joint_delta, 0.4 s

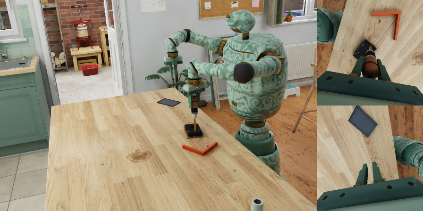R joints 126 59 -106 117 139 -108 6, 443 -272 1013, 0 0 -100, -100 10 0, 15. L joints 108 35 -97 107 127 -101 28, 477 128 952, 1 -3 -100, 97 25 0, 34. Torso joints 267. Base. Camera 1096 1550 1566, -26 -89 -37, -95 31 -6

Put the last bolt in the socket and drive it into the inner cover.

L496499499501494503501466 B500500500
